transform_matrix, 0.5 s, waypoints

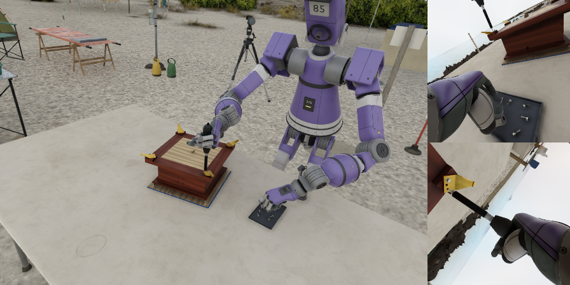R 711 -165 286, 85 -52 -9, 51 86 -8, 0, tips 12 50 118, 20 32 117, 6 41 73, -10 38 71. L 525 88 25, -1 -22 -97, -76 63 -14, 3, tips 18 -34 107, 18 -60 108, 7 -43 74, -10 -40 66. Base. Camera 1339 376 763, -71 -50 -49, -61 79 7
right matrix: -0.120 0.510 0.852 0.711 -0.018 0.857 -0.515 -0.165 -0.993 -0.078 -0.094 0.286; gripper: 0.000; thumb: 0.012 0.050 0.118; index: 0.020 0.032 0.117; middle: 0.006 0.041 0.073; ring: -0.010 0.038 0.071
left matrix: -0.646 -0.764 -0.010 0.525 -0.743 0.631 -0.223 0.088 0.176 -0.137 -0.975 0.025; gripper: 0.003; thumb: 0.018 -0.034 0.107; index: 0.018 -0.060 0.108; middle: 0.007 -0.043 0.074; ring: -0.010 -0.040 0.066
base: 0.000 0.000 0.000

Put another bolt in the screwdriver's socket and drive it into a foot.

right matrix: -0.120 0.511 0.851 0.710 -0.020 0.856 -0.517 -0.167 -0.993 -0.079 -0.093 0.286; thumb: 0.029 0.070 0.106; index: 0.022 0.021 0.110; middle: 0.006 0.042 0.070; ring: -0.010 0.039 0.065
left matrix: -0.644 -0.765 -0.007 0.525 -0.745 0.630 -0.218 0.088 0.172 -0.135 -0.976 0.025; index: 0.018 -0.059 0.108
